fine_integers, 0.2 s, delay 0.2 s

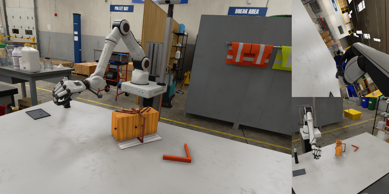R 777 -66 132, 63 -36 -69, 78 33 54, 0, tips 24 55 154, 26 77 157, 9 62 101, -14 58 89, -30 56 81. Base. Camera 1247 837 503, -81 -51 -30, -56 82 10
77706,-6582,13208,14650,18215,1587,0,2447,5509,15415,2650,7655,15652,928,6171,10087,-1417,5791,8916,-3036,5632,8133,0,0,0

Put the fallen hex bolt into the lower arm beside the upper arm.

75965,-2180,14624,11329,19998,1816,46,2453,5532,15412,2677,7541,15654,922,6167,10103,-1419,5794,8892,-3025,5633,8133,2,-8,0
